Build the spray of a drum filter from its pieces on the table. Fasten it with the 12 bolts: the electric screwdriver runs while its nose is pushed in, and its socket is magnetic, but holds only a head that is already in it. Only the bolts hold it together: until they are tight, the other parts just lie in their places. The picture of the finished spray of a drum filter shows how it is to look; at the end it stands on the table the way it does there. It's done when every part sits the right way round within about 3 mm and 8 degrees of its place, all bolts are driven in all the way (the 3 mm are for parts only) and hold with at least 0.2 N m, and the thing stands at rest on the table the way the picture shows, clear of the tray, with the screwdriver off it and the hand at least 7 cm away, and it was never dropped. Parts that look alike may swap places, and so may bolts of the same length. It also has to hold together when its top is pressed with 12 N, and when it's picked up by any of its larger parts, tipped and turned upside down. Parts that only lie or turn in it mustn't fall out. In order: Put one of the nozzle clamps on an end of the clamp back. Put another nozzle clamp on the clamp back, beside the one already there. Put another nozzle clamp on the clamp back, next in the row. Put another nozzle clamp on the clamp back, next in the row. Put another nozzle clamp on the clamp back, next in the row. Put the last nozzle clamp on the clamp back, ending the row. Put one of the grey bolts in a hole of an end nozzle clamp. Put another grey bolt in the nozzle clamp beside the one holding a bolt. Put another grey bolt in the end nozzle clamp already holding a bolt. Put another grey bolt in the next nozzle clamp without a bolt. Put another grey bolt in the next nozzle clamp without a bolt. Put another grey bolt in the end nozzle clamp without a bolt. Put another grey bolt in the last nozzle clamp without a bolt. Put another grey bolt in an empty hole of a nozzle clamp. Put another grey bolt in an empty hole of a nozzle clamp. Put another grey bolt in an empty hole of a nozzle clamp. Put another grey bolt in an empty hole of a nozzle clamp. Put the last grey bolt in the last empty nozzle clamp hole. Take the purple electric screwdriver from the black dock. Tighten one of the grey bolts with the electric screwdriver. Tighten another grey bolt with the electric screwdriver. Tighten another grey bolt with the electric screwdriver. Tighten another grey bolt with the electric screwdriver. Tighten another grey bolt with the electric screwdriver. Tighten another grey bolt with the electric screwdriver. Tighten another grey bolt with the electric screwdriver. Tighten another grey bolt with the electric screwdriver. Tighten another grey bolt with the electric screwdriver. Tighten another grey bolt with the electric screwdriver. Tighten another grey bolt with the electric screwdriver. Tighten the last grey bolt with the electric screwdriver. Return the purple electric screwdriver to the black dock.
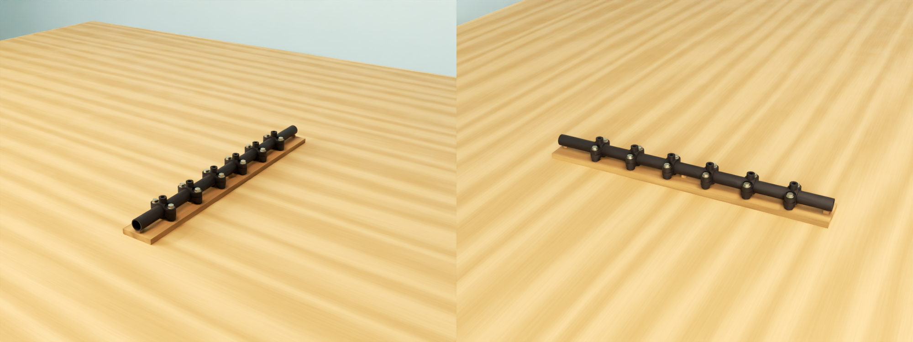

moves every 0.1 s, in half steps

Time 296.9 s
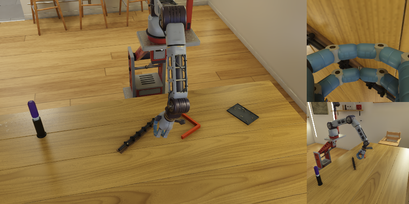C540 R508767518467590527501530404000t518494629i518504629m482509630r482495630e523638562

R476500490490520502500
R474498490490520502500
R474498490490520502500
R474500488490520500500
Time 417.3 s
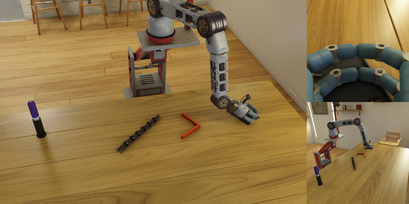C540 R640772554585551510515494401000t518493629i518505629m482507630r482493630e568651575

R498502498506536500500
R498502500506536500500
R498502500506536500500
R500502500504538502500
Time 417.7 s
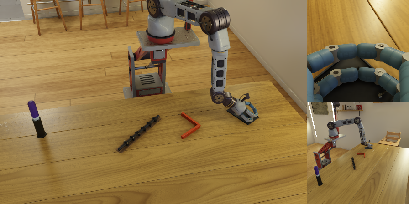C540 R639772553585551490490498401000t518493629i518505629m482507630r482493630e572648577

R500502500504532502500t500503498i500495497
R500502502502518500500t500501499i500498498m500496497r500504498
Rt500498500i500503500m500501499r500499500
Rt500496501i500505501m500504500r500497501
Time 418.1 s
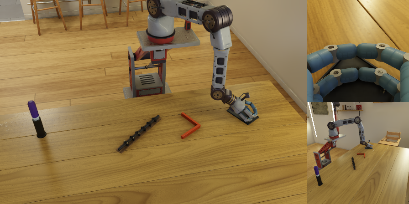C540 R639772553583552481478500402000t518492630i518507629m482507630r482493630e575647580

R502500500500500500500t500497501r500496501
Ri500503501m500503501r500496501
Rt500498501i500503501m500503501
Rt500496500i500504500m500504500r500496500
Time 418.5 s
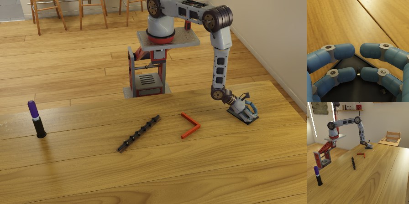C540 R639772553583552481478500402006t518489631i518511630m482511631r482488631e575647580

Ri500504500m500503500r500497500
hold
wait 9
R502502500
hold
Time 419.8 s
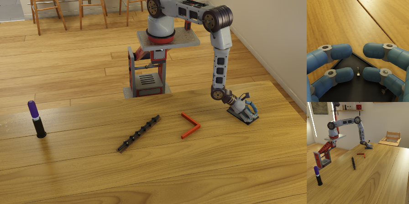C540 R639772553584552481478500402012t518486630i518514630m482514631r482486631e575647580

R502502500
R500502500
R500504500
R500504500
